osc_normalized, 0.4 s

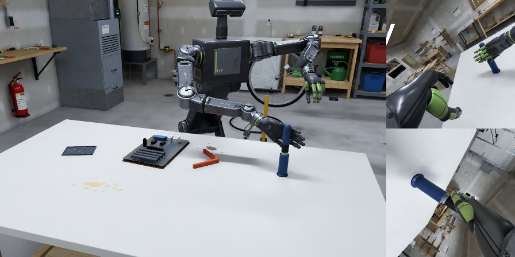R 703 -73 912, 90 -34 -27, 31 94 -17, 29, tips 55 104 74, 26 144 97, 5 153 102, -17 145 97, -40 123 85. L 520 239 1020, 33 -10 -94, -91 24 -34, 60, tips 15 -9 124, 24 -85 126, 6 -84 125, -10 -40 66, -21 -39 60. Base. Camera 1731 -892 1476, -86 36 -36, 39 92 0

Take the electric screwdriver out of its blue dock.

[0.014, -0.015, -0.002, 0.000, 0.000, 0.000, 0.42, 0.000, 0.000, 0.000, 0.000, -0.025, 0.025, 0.000, -0.007, 0.007, 0.000, 0.000, 0.000, 0.000, 0.000, 0.000, 0.000, 0.000, 0.000, 0.000, 0.000, 0.000, -0.25, 0.000, 0.000, 0.000, 0.000, 0.000, 0.000, 0.000, 0.000, 0.000, 0.000, 0.000, 0.000, 0.000, 0.000, 0.000, 0.000, 0.000, 0.000]
